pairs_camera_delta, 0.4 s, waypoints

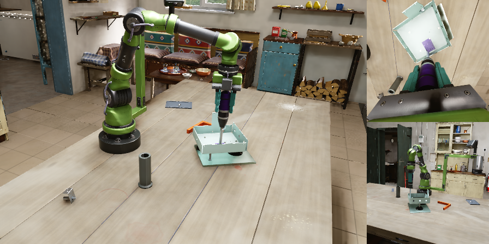R 141 -47 1026, -4 92 39, 99 10 -11, 37. Camera 1361, 4 -91 -41

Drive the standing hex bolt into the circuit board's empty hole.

position x=+0 y=+4 z=+2 rotation rx=+0.0 ry=+0.1 rz=-0.1 grip=-37
